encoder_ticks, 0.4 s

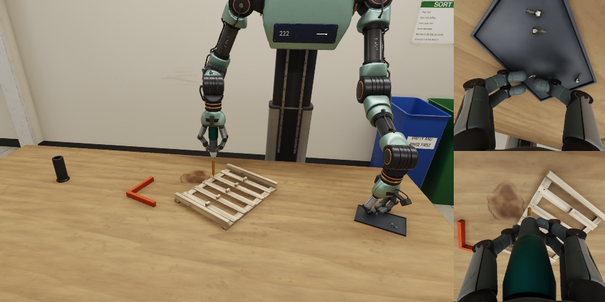R joints -19 22 119 21 -97 -81, 321 -314 146, 2 -1 -100, -4 100 -1, 21, tips 0 -20 145, 12 19 146, -12 16 146. L joints 20 3 52 3 -83 116, 453 264 6, -20 -1 -98, 46 -89 -9, 9, tips 0 14 130, 12 -13 131, -12 -13 131. Torso joints 864. Base. Camera 1306 -138 605, -90 -11 -43, -13 99 1
1831,2303,3406,2285,943,1121,21,0,-20,145,12,19,146,-12,16,146,2275,2082,2639,2082,1098,3364,9,0,14,130,12,-13,131,-12,-13,131,864,0,0,2048

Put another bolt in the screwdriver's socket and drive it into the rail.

1832,2305,3401,2288,947,1121,6,0,2,136,12,-1,138,-12,1,139,2274,2082,2641,2082,1098,3363,9,0,14,130,12,-13,130,-12,-13,131,864,0,0,2048
